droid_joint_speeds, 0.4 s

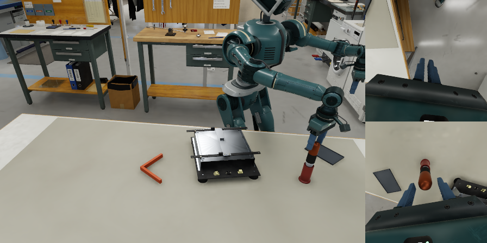R joints 91 36 -97 58 -85 88 22, 585 -306 195, -6 0 -100, -2 -100 0, 56. L joints 63 52 -57 106 77 -105 78, 449 260 207, 0 0 -100, -50 87 0, 10. Torso joints 409. Base. Camera 963 -1201 822, -69 49 -53, 58 81 -2

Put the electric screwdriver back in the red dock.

[0.15, -0.01, 0.05, 0.01, 0.03, 0.18, 0.02, 0.49, 0.00, 0.00, 0.00, 0.00, 0.00, 0.00, 0.00, 0.91, 0.000, 0.000, 0.000, 0.000]
